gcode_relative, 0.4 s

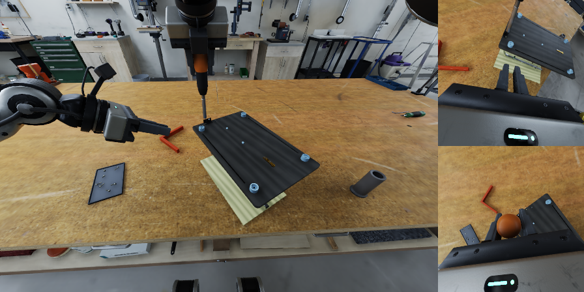R 538 29 340, 50 3 -87, 7 -100 0, 35. L 433 128 224, 40 -72 -57, -81 -57 14, 11. Base. Head -2 42. Camera 124 -3 444, 74 -3 -67, -3 -100 0

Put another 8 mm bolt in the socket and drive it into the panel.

T1 G91 G1 X0.0 Y0.0 Z0.0 A0.0 B0.0 C0.0 S24.6
T2 G91 G1 X6.1 Y87.5 Z-3.2 A9.7 B9.4 C4.0 S11.0
